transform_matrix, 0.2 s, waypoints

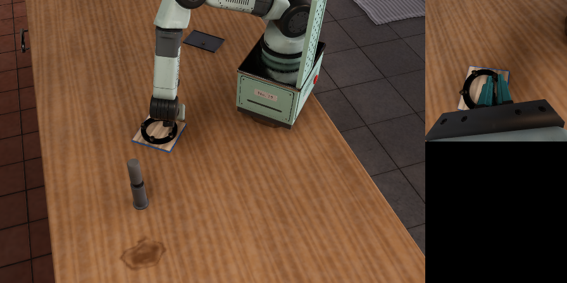R 260 265 844, 27 -57 -78, -91 -41 -1, 11. Camera -339 1163 1928, 30 -59 -75, -89 -45 0
matrix: 0.311 -0.912 0.267 0.260 -0.713 -0.410 -0.569 0.265 0.628 -0.013 -0.778 0.844; gripper: 0.011

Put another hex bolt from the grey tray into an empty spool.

matrix: 0.410 -0.814 0.411 0.247 -0.592 -0.580 -0.560 0.298 0.694 -0.014 -0.720 0.837; gripper: 0.000
